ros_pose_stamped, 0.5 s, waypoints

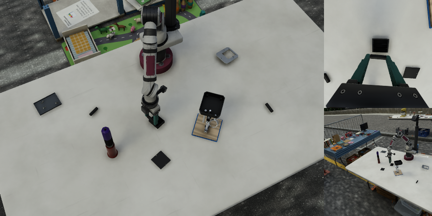R 324 -182 63, -1 0 -100, 96 28 -1, 49. Camera 1059 -482 1519, -45 22 -87, 45 90 -1
pose: {position: {x: 0.3242, y: -0.1816, z: 0.0629}, orientation: {x: -0.601, y: -0.799, z: 0.005, w: 0.002}}
gripper: {position: 0.0486}

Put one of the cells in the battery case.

pose: {position: {x: 0.3340, y: -0.1755, z: 0.0527}, orientation: {x: -0.573, y: -0.820, z: 0.002, w: -0.002}}
gripper: {position: 0.0387}
